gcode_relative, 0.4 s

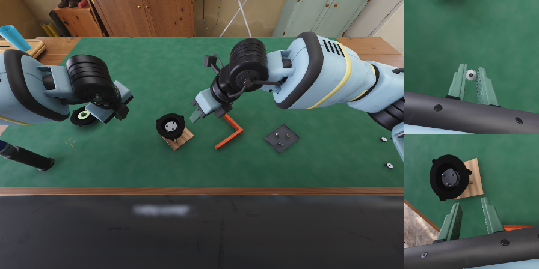R 471 10 138, 12 46 -88, 67 -69 -27, 33. L 510 278 99, 31 24 -92, 82 -56 12, 17. Head 0 59. Camera 197 0 489, 51 0 -86, 0 -100 0

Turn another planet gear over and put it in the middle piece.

T1 G91 G1 X-6.1 Y-74.5 Z10.3 A20.1 B-9.3 C2.5 S28.7
T2 G91 G1 X-1.7 Y-69.8 Z51.3 A-16.4 B-3.8 C-7.1 S12.4
